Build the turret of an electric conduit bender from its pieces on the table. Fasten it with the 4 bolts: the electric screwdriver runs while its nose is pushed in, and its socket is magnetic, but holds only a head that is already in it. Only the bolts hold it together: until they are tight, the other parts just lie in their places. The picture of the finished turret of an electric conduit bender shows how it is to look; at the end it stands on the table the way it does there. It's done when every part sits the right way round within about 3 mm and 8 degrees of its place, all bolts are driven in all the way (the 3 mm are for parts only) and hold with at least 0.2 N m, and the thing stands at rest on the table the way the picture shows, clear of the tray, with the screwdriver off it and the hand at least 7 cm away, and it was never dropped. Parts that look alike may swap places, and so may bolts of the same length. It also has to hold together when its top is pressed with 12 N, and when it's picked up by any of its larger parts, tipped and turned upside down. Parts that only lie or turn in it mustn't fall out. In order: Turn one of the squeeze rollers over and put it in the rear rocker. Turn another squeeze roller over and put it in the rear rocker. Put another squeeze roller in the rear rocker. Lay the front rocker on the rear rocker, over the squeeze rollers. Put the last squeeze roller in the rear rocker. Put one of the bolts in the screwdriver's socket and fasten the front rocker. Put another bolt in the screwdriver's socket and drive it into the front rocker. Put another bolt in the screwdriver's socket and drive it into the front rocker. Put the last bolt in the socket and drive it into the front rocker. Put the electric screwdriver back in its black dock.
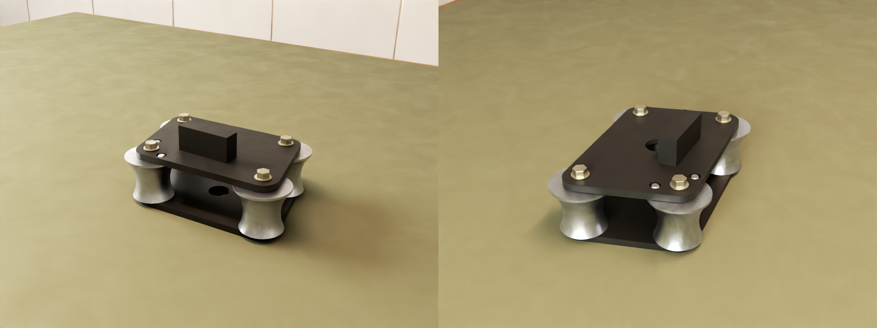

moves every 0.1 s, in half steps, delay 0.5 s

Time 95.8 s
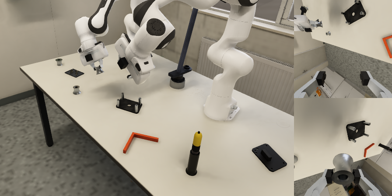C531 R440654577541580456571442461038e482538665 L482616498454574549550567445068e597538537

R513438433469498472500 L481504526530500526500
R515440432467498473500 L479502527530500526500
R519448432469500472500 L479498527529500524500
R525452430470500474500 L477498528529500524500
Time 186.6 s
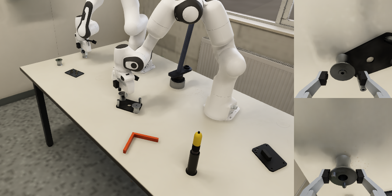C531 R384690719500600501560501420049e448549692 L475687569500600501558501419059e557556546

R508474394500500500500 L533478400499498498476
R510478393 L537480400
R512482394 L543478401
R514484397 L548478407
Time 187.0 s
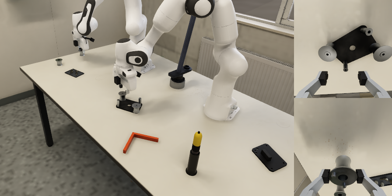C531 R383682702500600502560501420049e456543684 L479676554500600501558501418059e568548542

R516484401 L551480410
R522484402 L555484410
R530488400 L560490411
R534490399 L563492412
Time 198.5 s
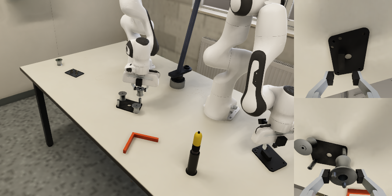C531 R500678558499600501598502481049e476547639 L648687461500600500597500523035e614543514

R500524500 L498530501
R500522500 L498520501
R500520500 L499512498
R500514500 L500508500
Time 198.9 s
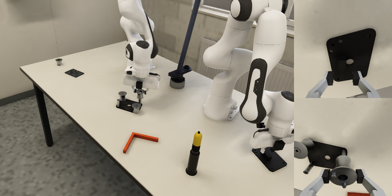C531 R500683558498600502598502481049e474550635 L647694460500600500597500523035e614547505

R500510500
R500506500 L503500501500500500464
hold
hold
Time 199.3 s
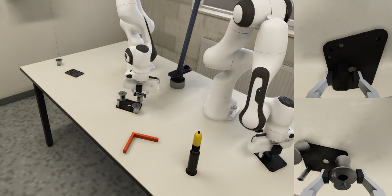C531 R500688558498600502598502481049e473553631 L646699460500600500597500523035e615551500

hold
L500500500
hold
hold
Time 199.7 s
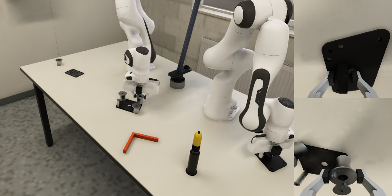C531 R500689558498600501598502481049e473554630 L647699460500600500597500523017e616551499

hold
hold
hold
hold
Re529494501 Le507498503
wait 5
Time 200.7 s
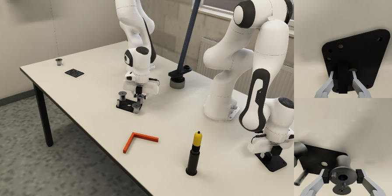C531 R500690558499600502598501481049e475553630 L647699460500600500597500523016e616551500

hold
hold
hold
hold
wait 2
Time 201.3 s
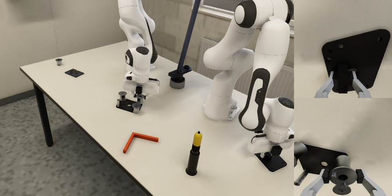C531 R500689558498600501598502481049e477553630 L647699460500600500597500523016e617551500

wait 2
R500500500
R500504500
R500508500
R500512500
R500512500
R500510500
R500506500
R500504500
hold
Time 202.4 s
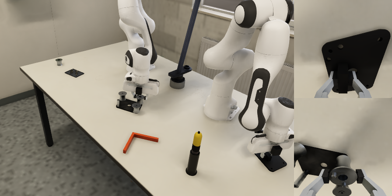C531 R500691558498600501598502481049e476554629 L647699460500600500597500523016e617551500

hold
hold
hold
Re512498500
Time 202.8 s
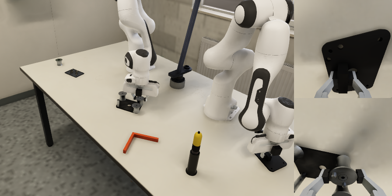C531 R500693558499600501598502481049e476555627 L647699460500600500597500523016e617551500

hold
hold
hold
hold
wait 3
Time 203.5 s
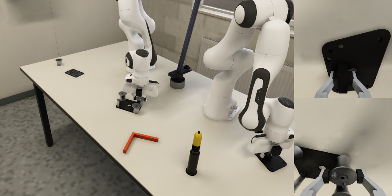C531 R500693558499600501598502481049e478555627 L647699460500600500597500523016e617551500

hold
hold
hold
L500500500500500500500
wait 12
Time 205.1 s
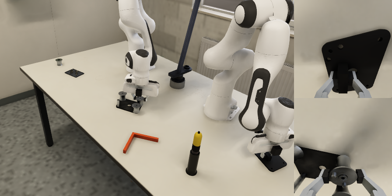C531 R500693558499600501598502481049e478555628 L647699460500600500597500523016e617551500

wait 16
R500500500500500500514
R500500500500500500511
hold
hold
hold
R500492500
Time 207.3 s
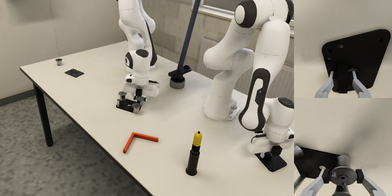C531 R500693558499600501598502481049e478555627 L647699460500600500597500523016e617551500

R499482503500502500500
R490466506500506500500
R478454514500512500500
R455450518500520500500
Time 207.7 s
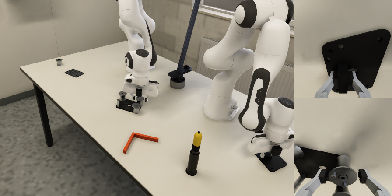C531 R500693558499600501598502481060e478555627 L647699460500600500597500523016e617551500

R435456528500528500500
R416464535500534500500
R410472541500536500508
R408480545503538501500
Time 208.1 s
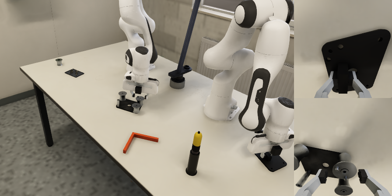C531 R498687560499600501597502477060e478550633 L647699460500600500597500523016e617551500

R407484548503538501500
R405486549501538502500
R407490550500538500500
R410492555500538500500
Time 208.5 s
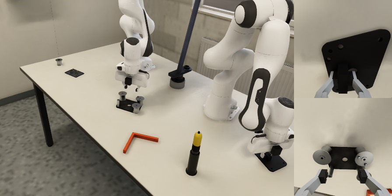C531 R483679567499600500589501455060e479544645 L647699460500600500597500523016e617551500

R413492561501538502500
R415490560501538502500
R412490556501538502500
R409490554501538502500
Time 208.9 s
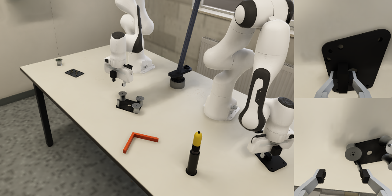C531 R463676577499600501574501432068e479541653 L647699460500600500597500523016e617551500

R408492557501538502500
R410494560500538500500
R412496563500538500500
R415498564501538502500
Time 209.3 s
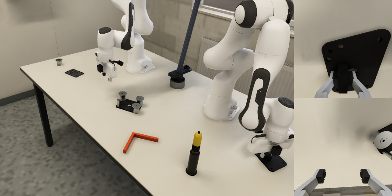C531 R445674589499600501552501415068e479539659 L647699460500600500597500523016e617551500

R418500565501538502500
R417500567501534502500
R414496567500528500500
R415496568498518501500
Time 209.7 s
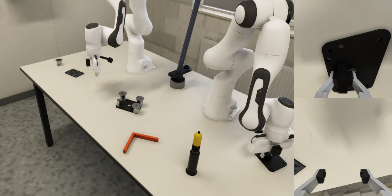C531 R426672601500600501526501403068e477539663 L647699460500600500597500523016e617551500

R419498571500512500500
R423500573
R428500574
R425500577
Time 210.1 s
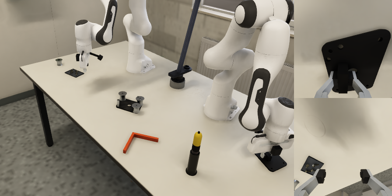C531 R408672615500600501502501400068e472539665 L647699460500600500597500523016e617551500

R419502575
R418506576
R422508576
R426506578
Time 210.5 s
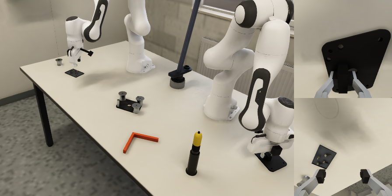C531 R392672630500600501496501400068e466540667 L647699460500600499597500523016e617551500

R427502580
R429504583
R430508585
R435514589
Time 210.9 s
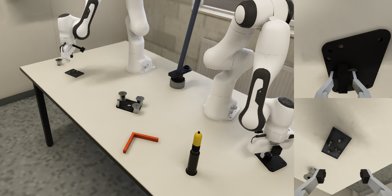C531 R375673646501600501497501400068e457543668 L647699460500600499597500523016e617551500

R440522589
R447528577
R455534560
R467530539500500500500
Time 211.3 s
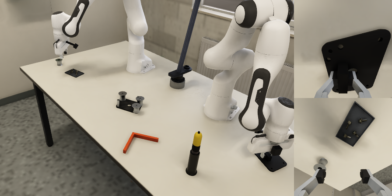C531 R360674664501600501497501400068e448547670 L647699460500600499597500523016e617551500

R483526522
R493514507
hold
hold
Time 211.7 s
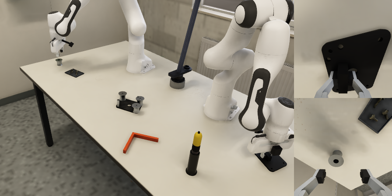C531 R348679680501600501497501400068e438554673 L647699460500600499597500523016e617551500

hold
hold
hold
R500500500
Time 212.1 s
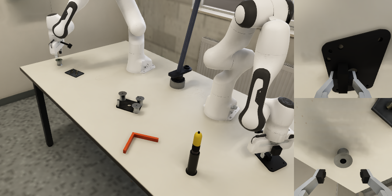C531 R346683683501600501497501400068e434557674 L647699460500600500597500523016e617551500

hold
hold
hold
hold
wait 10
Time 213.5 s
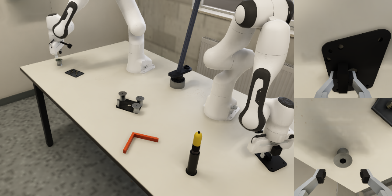C531 R346683683501600501497501400068e434557674 L647699460500600499597500523016e617551500

hold
hold
hold
hold
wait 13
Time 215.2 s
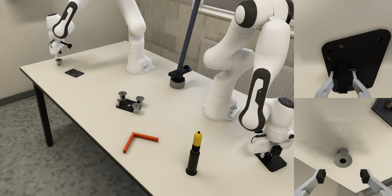C531 R346683683501600501497501400068e434557674 L647699460500600499597500523016e617551500

hold
hold
hold
hold
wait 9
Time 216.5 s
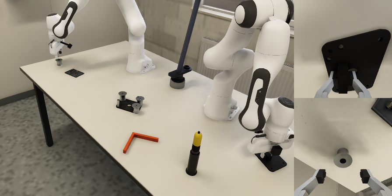C531 R346683683501600501497501400068e434557674 L647699460500600500597500523016e617551500

hold
R500502500
R498510501
R497522499498500501500
R497536499
R497542499
R497542502
R497532502
R500522500
R499510498499500503460
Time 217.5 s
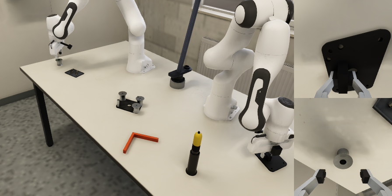C531 R346686682500600500497500400068e432559674 L647699460500600500597500523016e617551500

R500504500498500501460
R501500502500500500460
hold
R500500500500500500460
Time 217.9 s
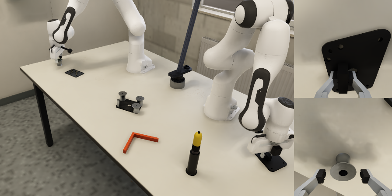C531 R345694683501600500497500400068e428563674 L647699460500600500597500523016e617551500

R500500500500500500490
R500500500500500500490
R500500500500500500490
hold
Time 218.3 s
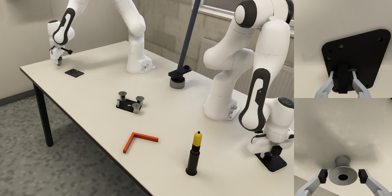C531 R345694683500600500497500400049e428563674 L647699460500600499597500523016e617551500

hold
hold
hold
hold
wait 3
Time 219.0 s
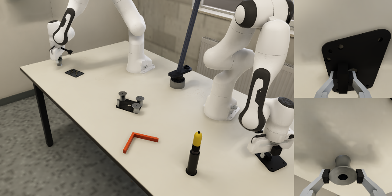C531 R345694683500600500496500400049e428563674 L647699460500600499597500523016e617551500

hold
hold
hold
hold
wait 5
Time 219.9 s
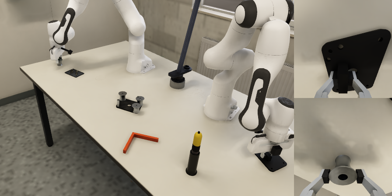C531 R345694683500600500496500400049e428563674 L647699460500600499597500523016e617551500

hold
hold
hold
hold
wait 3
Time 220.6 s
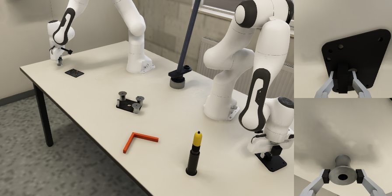C531 R345694683500600500496500400049e428563674 L647699460500600499597500523016e617551500

hold
hold
hold
hold
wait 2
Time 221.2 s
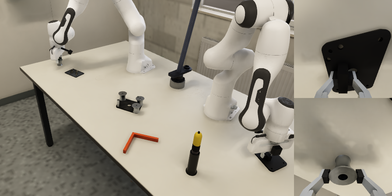C531 R345694683500600500496500400049e428563674 L647699460500600499597500523016e617551500

hold
hold
hold
hold
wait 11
